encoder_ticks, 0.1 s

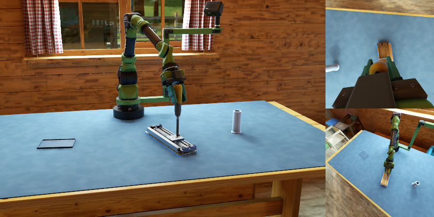R joints -8 14 13 104 -16 37 -4, 470 163 203, 48 16 -86, 32 -95 0, 39. Camera 1844 -194 570, -94 20 -28, 20 98 0
1956,2207,2194,3232,1868,2474,2003,39

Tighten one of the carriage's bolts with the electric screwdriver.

1955,2211,2192,3232,1866,2472,2004,29
